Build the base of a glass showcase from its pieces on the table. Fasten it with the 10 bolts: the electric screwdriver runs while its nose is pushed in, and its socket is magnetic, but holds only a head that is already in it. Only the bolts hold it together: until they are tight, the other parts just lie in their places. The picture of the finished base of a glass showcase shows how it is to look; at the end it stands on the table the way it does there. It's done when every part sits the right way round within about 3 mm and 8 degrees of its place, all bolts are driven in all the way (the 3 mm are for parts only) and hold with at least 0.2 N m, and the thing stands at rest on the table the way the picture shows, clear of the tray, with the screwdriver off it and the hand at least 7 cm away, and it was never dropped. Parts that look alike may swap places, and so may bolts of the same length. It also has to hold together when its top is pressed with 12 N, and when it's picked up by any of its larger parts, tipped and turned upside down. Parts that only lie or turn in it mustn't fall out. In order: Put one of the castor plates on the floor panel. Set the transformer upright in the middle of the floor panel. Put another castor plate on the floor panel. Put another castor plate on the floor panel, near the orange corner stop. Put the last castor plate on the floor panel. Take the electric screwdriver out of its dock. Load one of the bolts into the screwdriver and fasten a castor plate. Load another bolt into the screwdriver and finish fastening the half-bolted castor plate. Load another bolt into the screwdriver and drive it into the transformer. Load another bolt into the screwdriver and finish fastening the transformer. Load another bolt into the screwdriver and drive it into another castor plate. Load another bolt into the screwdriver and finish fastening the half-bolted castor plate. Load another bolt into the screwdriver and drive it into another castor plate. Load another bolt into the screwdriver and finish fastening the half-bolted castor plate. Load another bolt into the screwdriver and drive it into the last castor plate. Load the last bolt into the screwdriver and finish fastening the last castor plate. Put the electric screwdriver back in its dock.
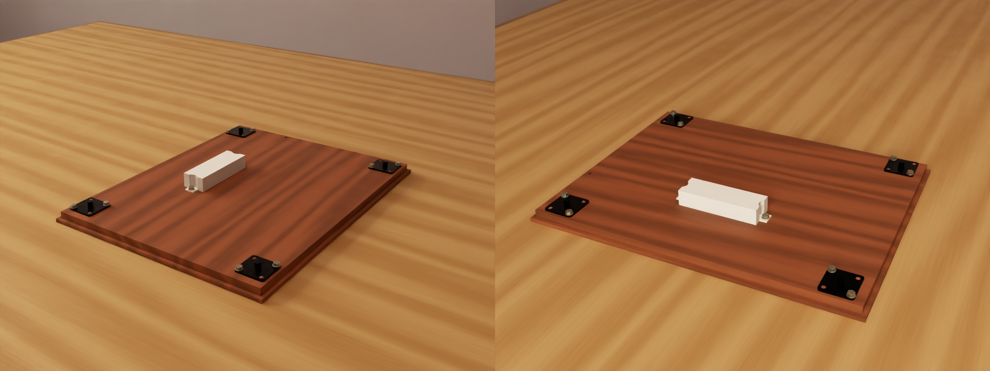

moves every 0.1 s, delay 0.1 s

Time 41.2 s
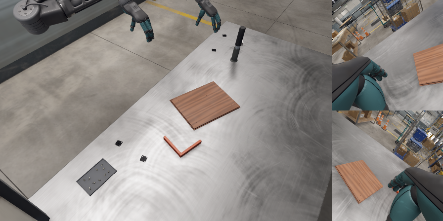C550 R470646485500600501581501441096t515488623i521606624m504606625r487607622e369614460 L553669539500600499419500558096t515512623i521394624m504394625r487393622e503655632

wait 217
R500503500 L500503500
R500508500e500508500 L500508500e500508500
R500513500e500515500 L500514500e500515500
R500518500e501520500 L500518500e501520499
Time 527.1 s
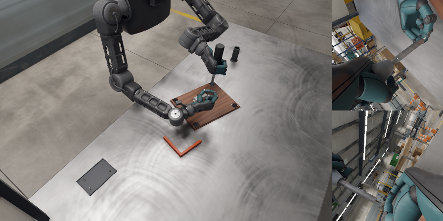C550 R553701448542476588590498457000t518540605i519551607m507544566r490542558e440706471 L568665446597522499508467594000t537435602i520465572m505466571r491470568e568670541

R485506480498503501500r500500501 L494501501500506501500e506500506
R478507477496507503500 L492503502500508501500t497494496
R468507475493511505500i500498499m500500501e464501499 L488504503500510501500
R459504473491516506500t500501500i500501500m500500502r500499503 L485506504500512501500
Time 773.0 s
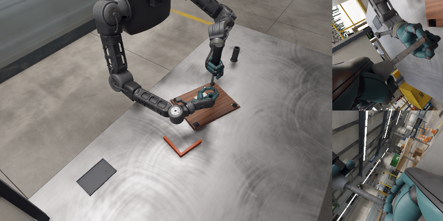C550 R553696449542475587590498456000t518539606i519551608m507545563r490544556e440706471 L559665433550521416585469543000t537435601i519465572m505466571r491470568e583670564

L501499500501495500500t497494497
L502497501500491500500
L504496503500486501500m501490483
L505494505501481501500
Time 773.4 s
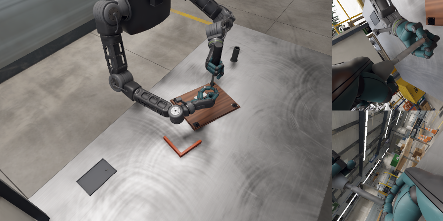C550 R554696449542475587590498456000t518539606i519551608m507545563r490544555e440706471 L560665434558521421580469551000t537435602i519465572m505466571r491470568e582672563

Rt501505498 L506494505501476501500
L507493505500475501500
L507494504500477501500
L506494503501481501500
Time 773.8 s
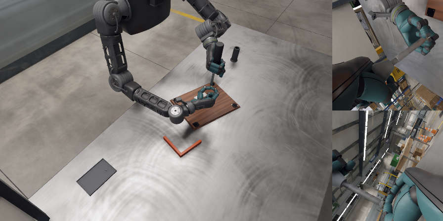C550 R553696449542476587590498456000t518539606i519551608m507545563r490544556e440706471 L564663437580523444561469573000t537435602i520465572m506466571r491470568e575676557

Ri501496497 L504495502501486500500
L502496501500492500500
R500501500 L501498501500496501500
Lm500490483
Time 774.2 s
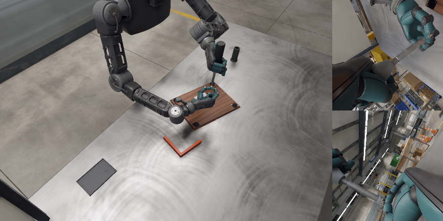C550 R553696449542476587590498456000t518539606i520551608m507545563r490544556e440706471 L566662438588523458547469583000t537435602i520465572m506466571r491470568e571677551

Ri500495497 Lt497495497
hold
hold
hold
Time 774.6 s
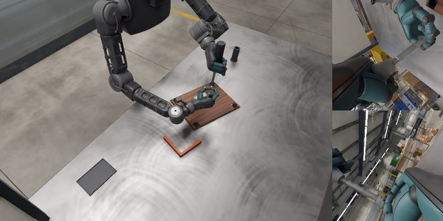C550 R553696449542476587590498456000t518539606i519551608m507545563r490544556e440706471 L566662439588523459547469583000t537435602i520465572m505466571r491470568e571677551

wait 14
Li503492484
hold
hold
hold
hold
hold
Li502491484
hold
hold
hold
hold
Lr499488480
L500500499500501501500
L498500498500505501500
L496499496501510501500
L495499495501517500500
L494499494500523500500
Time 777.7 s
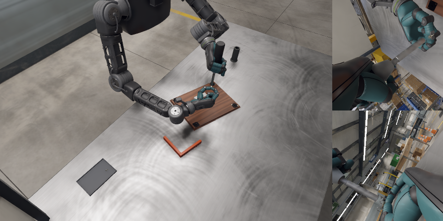C550 R553696449542476587590498456000t518539606i519551608m507545563r490544556e440706471 L565662437585523453552469579000t537435602i520465572m505466571r491470567e572676552

Rt500505497 L495499495500520501500
L497498497500515502500
L498498498500508501500
L500499499t498495497
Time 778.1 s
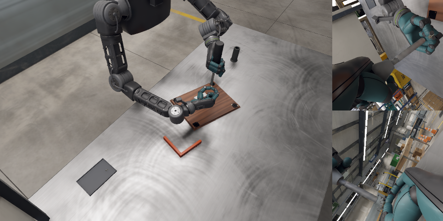C550 R554696449542475587590498456000t518539606i519551608m507545563r490544556e440706471 L562662435569523432572469563000t537435602i520465572m505466571r491470567e578674558

Li501491484
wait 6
Lt497495497
hold
hold
Li502491484
hold
hold
hold
L500501500r499488481
L501504501
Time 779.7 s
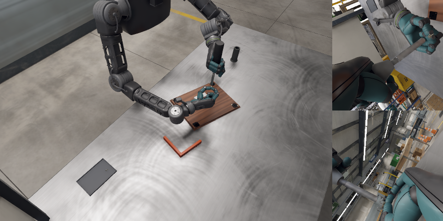C550 R553696449542476587590498456000t518539606i519551608m507545563r490544556e440706471 L562662434568523430573469561000t537435601i519465572m505466571r491470567e578674559

L502506502m501490483
R500499500 L502505502
L501504502
L501502501
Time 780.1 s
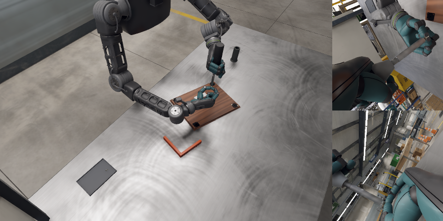C550 R553696449542476587590498456000t518539606i519551608m507545563r490544556e440706471 L563664435568523430573469561000t537435601i519465572m506466571r491470568e578675560

hold
hold
hold
Lm500490483
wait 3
L499500499
L499502499
L499503499t497494498
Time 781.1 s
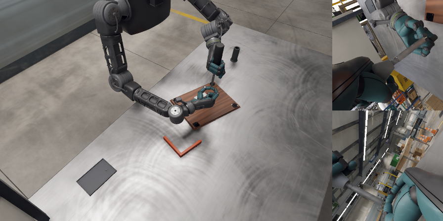C550 R553696449542476587590498456000t518539606i519551608m507545563r490544556e440706471 L563665435568523430573469561000t537435601i519465572m505466571r491470567e578675561

L499504500
hold
L500501500
Lt497494496
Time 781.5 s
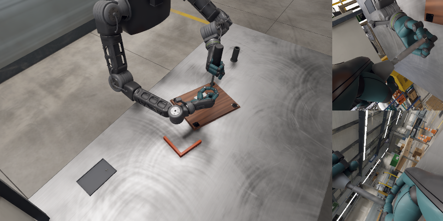C550 R553697449542476587590498456000t517539606i519551608m507545563r490544555e439706471 L562666435568523430573469561000t537435603i519465572m505466571r491470567e578676561

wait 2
Rt500504497 Lt497494496
Rt500504498i501496498
R501499499
R501500499t500503498i500497498r500499501
R500501500m500500501
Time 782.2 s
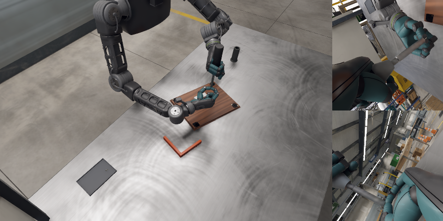C550 R553697449542475587590498456000t517539606i519551608m507545563r490544556e440706471 L562666435568523430573469561000t537434602i519465572m505466571r491470567e578676561

R500502500r500499502 Lr500488481
R500503500i500498499m500500502
R501504499
R500506499 Lt497495497
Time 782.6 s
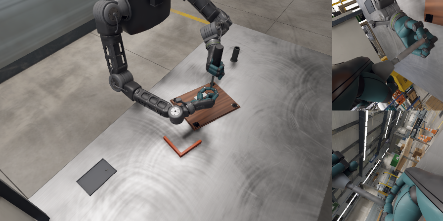C550 R553697449542475587590498456000t517539606i519551608m507544564r490542557e440706471 L562667435568523430573469561000t537434602i519465572m505466571r491470568e578676561

R500507500r500500501
R500507500 L500498500501500501500i503492484
R500504500
Rt501502500i501497499m499500501
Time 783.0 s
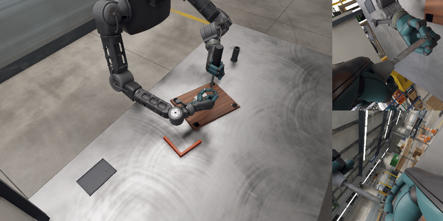C550 R553700449542475587590498456000t517540605i519551608m507545565r490542558e440706472 L562667435568523430573469561000t537434601i520465572m505466571r491470568e578676561

hold
Rm500500501
Rt500503499i500498498 Lr499488480
Li502491484
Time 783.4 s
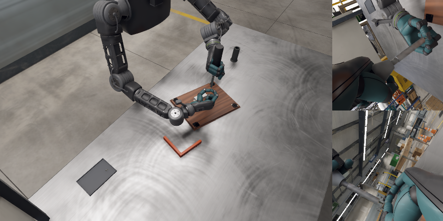C550 R553700449542475587590498456000t518540606i520550608m506544566r490542558e440706472 L562666435568523430573469561000t537435601i520465572m505466571r491470568e578676561

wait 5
Lt498495498
hold
hold
hold
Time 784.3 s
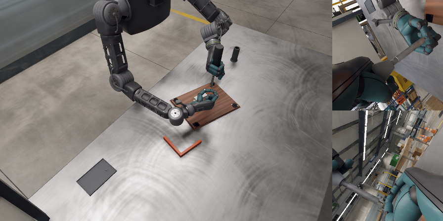C550 R553700449542476587590498456000t517541605i519551608m507544566r490542558e440706472 L562666435568523430573469561000t537435602i520465572m505466571r491470567e578676561

hold
Lr498488481
hold
Li501491484
Lt497494496
hold
R499501498 L500499499m501490483r499488481
R498502495 L499499498
R495504489 L498500497t497495497
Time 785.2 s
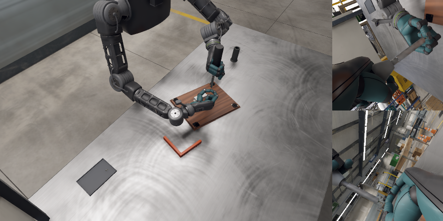C550 R553700449542475587590498456000t517541605i519551608m507544566r490542558e440706472 L562666435568523430573469561000t537435602i519465572m506466571r491470567e578676561

R491506485499501501500t501502499 L497502496
R483507480497504502500 L497504495
R474507476495507503500 L495506495500501501500r500488481
R465505473492512506500t500501500i500498499m500499501r500499501 L495508493
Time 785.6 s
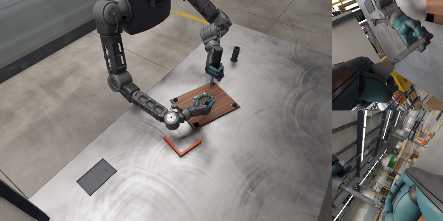C550 R548703442546479586588498453000t517541605i519551608m507544566r490542558e438706470 L561668433568523430573469561000t537435601i519465572m506466571r491470567e577676559

R459503473489517508500t501500500i500501499m500500502r500498504 L496510490501501500500i502491484
R454503474488520510500t500497501i499506500m499499507r500498507 L495512489501501500500
R452504476488521511500t500498501i499504500e439493512 L493514488m500490483
R451505476488522512500t500496501i499505500m500500505 L493516488500502501500
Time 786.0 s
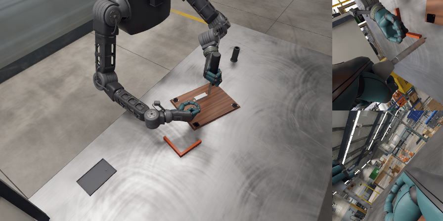C550 R531706430568499574574500432000t518539606i519554607m506543571r490540564e419706472 L559673429567523429574469560000t537435601i519465572m506466571r491470568e575677557

R451506474489522513500 L493517487
R452506473490522514500t500496500i499504500 L493518488
R453505473492521515500i500502500 L492518487501501501500
R454505474493521515500t500497500i500502500 L492518487501502501500
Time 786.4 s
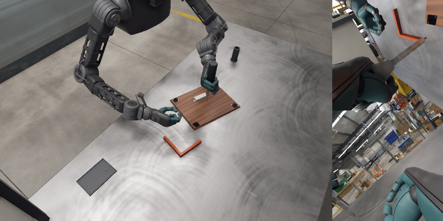C550 R511709418585525547548500412001t517535606i518559608m507544574r490540566e395699477 L556680424565523428575470559000t537435601i519465572m505466571r491470568e571680555

R456506476494521515500e464476510 L492517487
R457507478495520515500t500498500i499502500 L491518488500501500500t497495498
R455508476497521516500 L491519488500501500500r499488480
R454510474498522517500t500498500i500502500 L492519487
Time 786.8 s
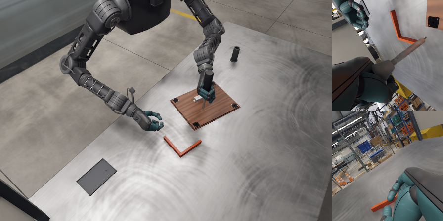C550 R492712407586547518521500402004t517533606i518561608m507544574r490540566e379690482 L552688418564523427576470557000t537435602i519465572m505466571r491470568e567681551

R455512475499522518500 L493518487501502501500
R457514476501522518500i500501500 L494517489
R459515475503522517500 L495515492500501501500
R460517474504522517500 L494514493
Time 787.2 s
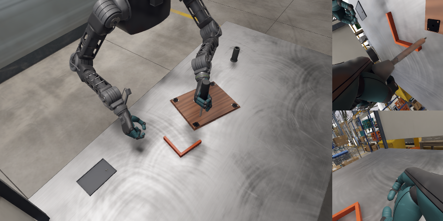C550 R473718395574567492489500401007t517531606i518562608m507544574r490540566e385697495 L549696413563523425577470556000t537435602i519465572m505466571r491470567e562683548

R460518474505522517500 L495514494
R460518473506521516500 L495512494
R460518473507521516500e517508482 L497511495501501500500t497495496
R460518473509521515500 L498509496
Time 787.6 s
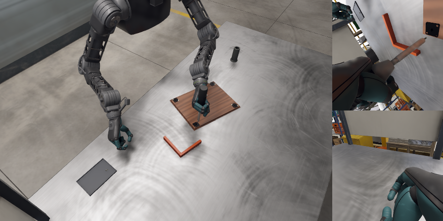C550 R454725384551583478459501409007t517531606i518562608m507544574r490540566e393702495 L547702411562523425578470556000t537435602i519465572m505466571r491470567e559684546

R461518473510521514500 L499507497
R465518474510520513500 L500505498
R470518477509517511500 L500504499
R478515482508513509500e510497474 L500502500
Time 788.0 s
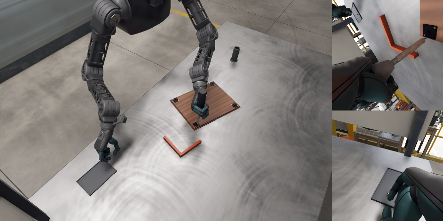C550 R437733372528593477434501425007t517531606i518562608m507544574r490540566e400704485 L547705410562523425578470555000t536434601i519465572m505466571r491470567e557685545

R485511488506509506500 L500501501
R492506493503505503500 Lt498495498
L500500500501500501500
R500501500
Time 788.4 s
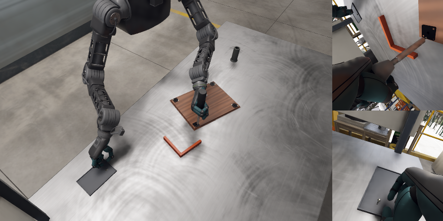C550 R431736368519596481426501433007t517531606i518562608m507544574r490540566e403703477 L547706410562523425578470555000t537435601i519465572m505466571r491470567e557685546

Lt498495498
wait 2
Lt497495497
Li503492484
hold
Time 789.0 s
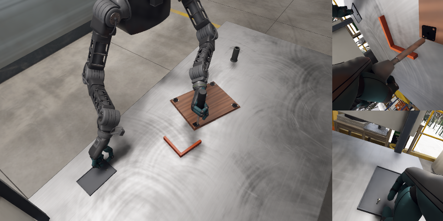C550 R431737368519596481426501433007t517531606i518562608m507544574r490540566e403703477 L547706410562523425578470555000t537435602i520465572m505466571r491470567e557685546

Lr498488481
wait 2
Li502491484r499488481
Lt497494497
L501500500
L503500500
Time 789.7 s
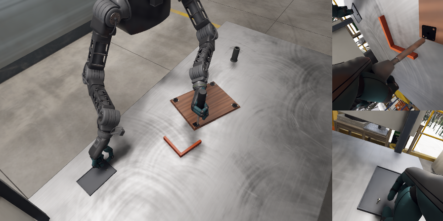C550 R431737368519596481426501433007t517531606i518562608m507544574r490540566e403703477 L547706410562523425578470555000t537435602i520465572m505466571r491470567e557685546

L505501500
L506501500500500501500t497494496
L506502500
L504502500
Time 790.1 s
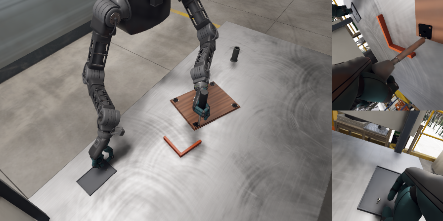C550 R431737368519596481426501433007t517531606i518562608m507544574r490540566e403703477 L549707410562523425578470555000t537435602i520465572m505466571r491470567e558685546

L502501500
L500501500
L500502500
L500502500
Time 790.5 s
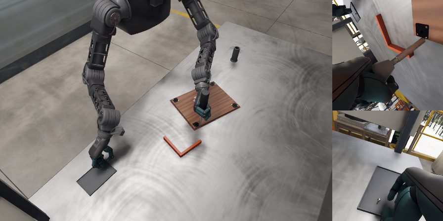C550 R431737368519596481426501433007t517531606i518562608m507544574r490540566e403703477 L550708410562523425578470555000t537435601i520465572m505466571r491470567e558685546

L500502499r500488481
hold
Li501491484
hold
hold
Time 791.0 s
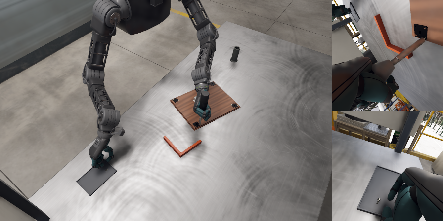C550 R431737368519596481426501433007t517531606i518562608m507544574r490540566e403703477 L550709410562523425578471555000t537435601i519465572m505466571r491470568e558685546

L500499500
hold
Lt497495497r499488481
hold
L500502500
L500505500
L500507500i502491484
L500508500
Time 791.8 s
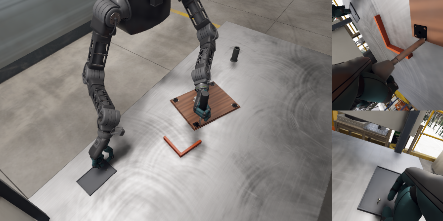C550 R431737368519596481426501433007t517531606i518562608m507544574r490540566e403703477 L550709410561523425578471555000t536435601i519465572m505466571r491470568e558685546

L500507501
L500506501
L500506501t498495498
hold
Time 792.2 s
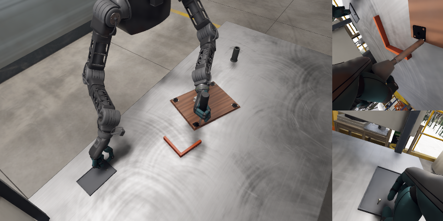C550 R431737368519596481426501433007t517531606i518562608m507544574r490540566e403703477 L550710409561524425579471554000t536435601i519465572m505466571r491470568e558685546

L500506502
Lm501490483
hold
hold
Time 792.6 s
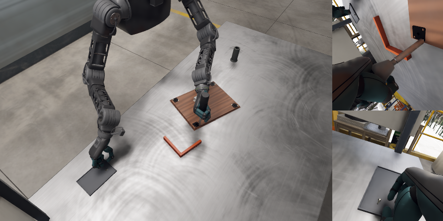C550 R431737368519596481426501433007t517531606i518562608m507544574r490540566e403703477 L550711410561524425579471554000t537435602i519465572m506466571r491470567e558685546

hold
L500506501
hold
Lt497494496
